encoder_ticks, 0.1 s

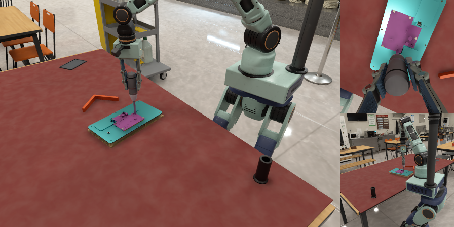R joints 21 36 -28 92 19 58 93, 429 -346 176, -1 1 -100, 53 -85 -1, 36. Torso joints 330. Base. Camera 1048 390 671, -63 -54 -56, -65 76 -1
2288,2459,1728,3091,2267,2706,3104,36,330,0,0,2048

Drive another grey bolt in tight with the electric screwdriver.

2258,2474,1684,3094,2305,2706,3077,20,331,0,0,2048
